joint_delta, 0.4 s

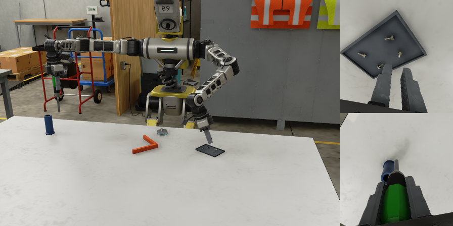R joints 103 63 -97 65 -87 97 -141, 483 -493 253, 0 -1 -100, 61 79 -1, 27. L joints 82 32 -108 66 -101 82 -41, 526 294 45, -6 34 -94, -99 -17 0, 15. Torso joints 400. Base. Camera 2005 431 697, -92 -20 -33, -21 98 -1

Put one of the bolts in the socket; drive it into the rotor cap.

R494526521714520503705473 L501501500501500500500500 B500500500
